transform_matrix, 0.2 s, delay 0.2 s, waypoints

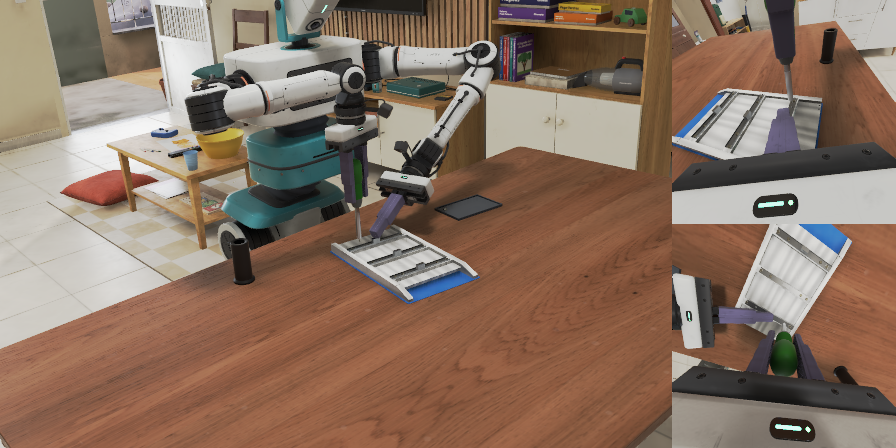R 386 -117 152, 1 0 -100, 21 -98 0, 35. L 393 -69 48, 19 -87 -46, -98 -21 0, 0. Base. Camera 1553 -1097 722, -73 57 -39, 64 77 -7
right matrix: 0.978 0.209 0.007 0.386 0.209 -0.978 0.001 -0.117 0.007 0.000 -1.000 0.152; gripper: 0.035
left matrix: 0.093 -0.978 0.186 0.393 -0.453 -0.208 -0.867 -0.069 0.887 -0.004 -0.462 0.048; gripper: 0.000
base: 0.000 0.000 0.000

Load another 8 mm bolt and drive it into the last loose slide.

right matrix: 0.978 0.208 0.012 0.386 0.208 -0.978 0.002 -0.118 0.012 0.001 -1.000 0.138; gripper: 0.000
left matrix: 0.093 -0.978 0.187 0.392 -0.464 -0.208 -0.861 -0.068 0.881 -0.007 -0.473 0.046
